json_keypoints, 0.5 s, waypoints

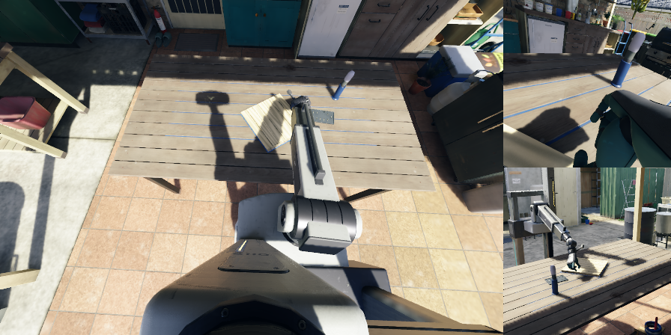R 759 -91 46, 37 19 -91, 54 -84 4, 24, tips 16 18 106, 16 78 105, 7 36 86, -9 31 78, -18 32 70. Base. Camera 11 172 884, 36 1 -93, 3 -100 0
{"arm": {"points": [715.6, -114.5, 155.2, 747.4, -72.7, 45.0, 771.6, -109.9, 46.8], "thumb": [16.0, 17.7, 106.3], "index": [16.4, 78.3, 105.2], "middle": [6.7, 36.0, 86.1], "ring": [-8.9, 31.3, 78.3], "little": [-18.0, 32.1, 70.2]}, "base": [0.0, 0.0, 0.000]}

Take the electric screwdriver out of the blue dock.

{"arm": {"points": [715.9, -115.6, 154.7, 747.6, -73.6, 44.5, 772.0, -111.3, 46.4], "thumb": [15.8, 17.2, 106.0], "index": [16.1, 78.7, 104.9], "middle": [6.7, 36.2, 85.7], "ring": [-9.1, 31.4, 77.5], "little": [-18.1, 31.8, 70.0]}, "base": [47.2, -80.4, -0.002]}
